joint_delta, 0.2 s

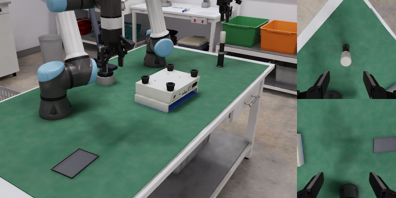R joints -20 -25 117 94 90 -20, 404 -399 291, 0 0 -100, 0 -100 0, 85. L joints -49 -13 107 95 90 -4, 425 634 306, 1 0 -100, 71 -70 1, 66. Camera 1165 -1284 704, -51 75 -43, 83 56 1

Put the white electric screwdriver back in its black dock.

R499500500500499500500 L500502493493500500500
